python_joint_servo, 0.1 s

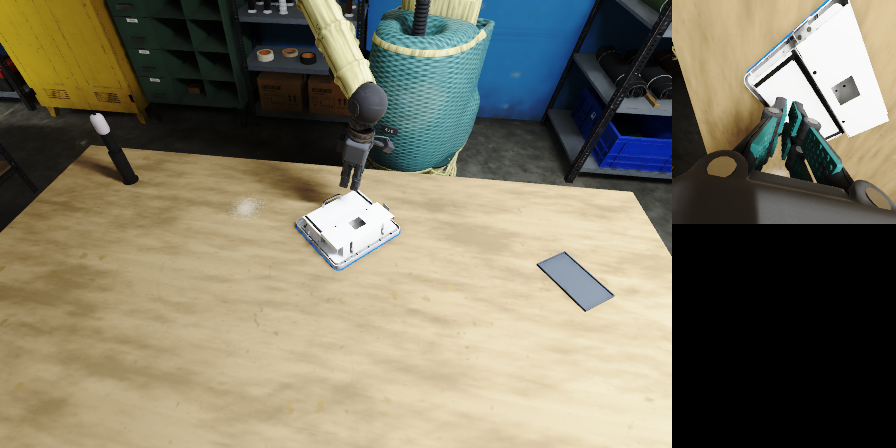R joints 150 9 47 117 -42 -59 -36, 556 41 120, 3 -14 -99, 97 23 0, 6. Torso joints 394. Base. Camera 1216 382 750, -59 -34 -73, -50 87 -1
arm.servo_j([2.613, 0.158, 0.819, 2.043, -0.726, -1.025, -0.631])
arm.gripper.move(0.006)
torso.move(0.394)
base.move(0.000, 0.000, 0.000)

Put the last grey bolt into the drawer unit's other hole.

arm.servo_j([2.624, 0.137, 0.863, 2.064, -0.752, -1.016, -0.802])
arm.gripper.move(0.000)
base.move(0.000, 0.000, 0.001)
